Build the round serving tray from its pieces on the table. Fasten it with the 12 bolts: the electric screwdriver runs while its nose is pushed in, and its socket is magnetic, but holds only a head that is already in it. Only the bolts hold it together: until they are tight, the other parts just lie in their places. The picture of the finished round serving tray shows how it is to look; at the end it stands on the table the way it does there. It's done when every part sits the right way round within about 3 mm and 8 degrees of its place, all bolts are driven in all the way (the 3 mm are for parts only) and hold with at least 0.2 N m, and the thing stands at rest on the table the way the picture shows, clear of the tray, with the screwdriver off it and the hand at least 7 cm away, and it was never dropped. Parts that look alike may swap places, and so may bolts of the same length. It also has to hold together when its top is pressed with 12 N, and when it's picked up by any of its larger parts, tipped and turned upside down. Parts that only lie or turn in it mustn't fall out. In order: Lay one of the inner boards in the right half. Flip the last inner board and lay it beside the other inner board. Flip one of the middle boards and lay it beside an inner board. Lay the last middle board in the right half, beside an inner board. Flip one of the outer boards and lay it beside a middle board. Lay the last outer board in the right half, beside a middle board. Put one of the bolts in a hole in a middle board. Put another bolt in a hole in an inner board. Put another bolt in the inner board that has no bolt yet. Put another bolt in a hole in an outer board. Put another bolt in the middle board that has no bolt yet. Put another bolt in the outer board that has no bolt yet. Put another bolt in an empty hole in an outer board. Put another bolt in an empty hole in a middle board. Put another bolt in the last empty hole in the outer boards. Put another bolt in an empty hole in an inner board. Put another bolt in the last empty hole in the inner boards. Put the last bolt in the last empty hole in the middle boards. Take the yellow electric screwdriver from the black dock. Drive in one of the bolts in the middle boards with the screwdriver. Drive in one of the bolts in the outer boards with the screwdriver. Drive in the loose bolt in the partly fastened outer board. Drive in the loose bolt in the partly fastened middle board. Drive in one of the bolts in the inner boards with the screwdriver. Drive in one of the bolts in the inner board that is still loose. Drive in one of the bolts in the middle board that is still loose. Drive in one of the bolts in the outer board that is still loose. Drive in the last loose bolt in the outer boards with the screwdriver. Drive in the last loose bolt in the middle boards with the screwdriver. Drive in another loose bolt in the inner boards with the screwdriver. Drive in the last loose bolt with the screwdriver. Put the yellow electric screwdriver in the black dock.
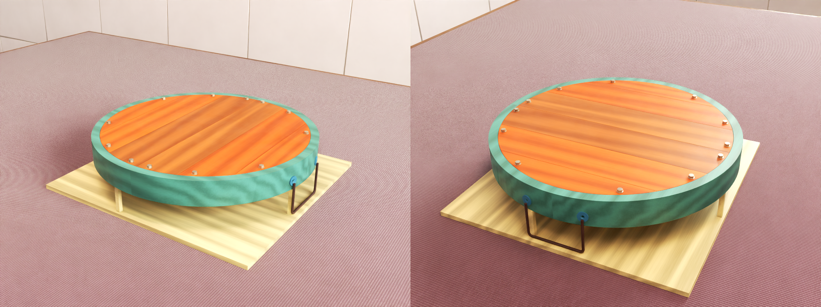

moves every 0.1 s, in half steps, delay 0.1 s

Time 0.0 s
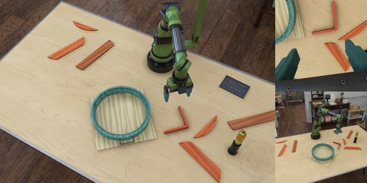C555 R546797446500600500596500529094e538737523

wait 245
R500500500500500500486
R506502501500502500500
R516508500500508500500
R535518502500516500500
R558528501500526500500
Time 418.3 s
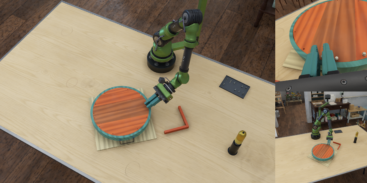C555 R513839459423542452447500585011e563745519

R565490495511498487500
R589494496517496484500
R603500501520496481500
R607508510522496479500
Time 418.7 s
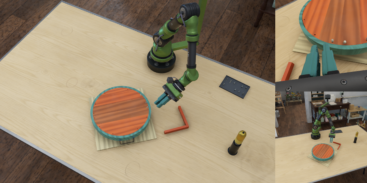C555 R528837459429554456446497584011e560741525

R607514518522494479500
R604516523520494479500
R603516529519494477500
R603516536519494477500
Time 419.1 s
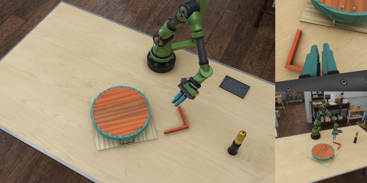C555 R554840464442573464441493580011e560740528

R602516542519494477500
R601516546519494477500
R599516547519492477500
R602516548519492477500
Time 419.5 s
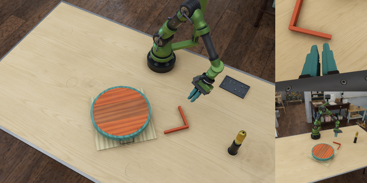C555 R573843472455584471436492577011e561740529

R604514548517494477500
R603512546517494477500
R603510544517492477500
R605508543517492477500
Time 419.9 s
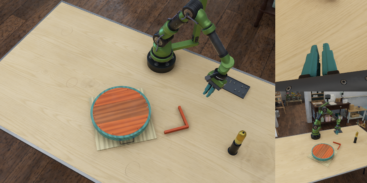C555 R597846484472594482430493571011e564742528

R603508544516494480500
R601510544514494480500
R599510545514494480500
R599510545512494481500
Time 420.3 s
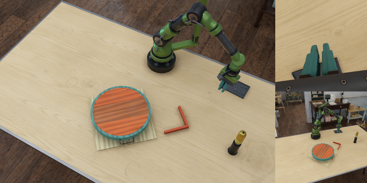C555 R616848492485598491427495568011e568744526

R594510544510494483500
R586510544510496483500
R566508536507496488500
R544504523504498491500
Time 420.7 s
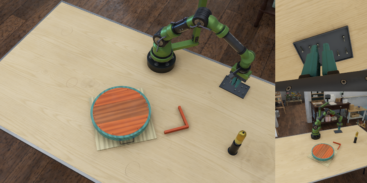C555 R636850502497600498424499565011e575749524

R526502513503498495500
R509500504501500498500
hold
hold
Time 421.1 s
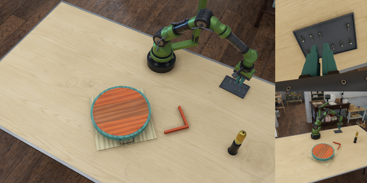C555 R640850504500600500423500564011e578751523

hold
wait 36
R497508497e505502503
R494520491
R489534486
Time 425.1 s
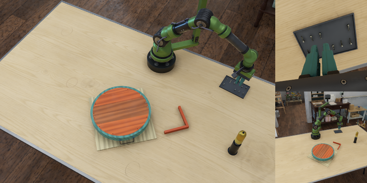C555 R640850503500600500423500564011e578751524

R483544481
R484542483
R489532490
R495522497
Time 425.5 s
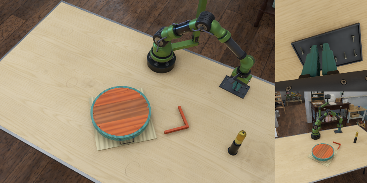C555 R637859500500600500423500564011e579753521

R498514499
R500508498
R500506500
R500504500
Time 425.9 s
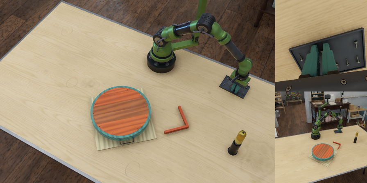C555 R636862500500600500423500564011e580755520

hold
R500502500
R500502500500500500489
hold
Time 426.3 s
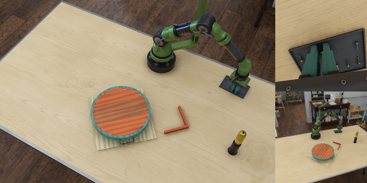C555 R636863500500600500423500564011e580755520

hold
hold
hold
hold
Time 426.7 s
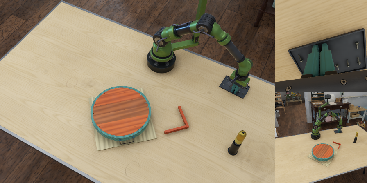C555 R636863500500600500423500564006e580755519

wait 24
R500494500
R498482500
R489474496500502502500
R471476488499504506500
R447482477500506510500
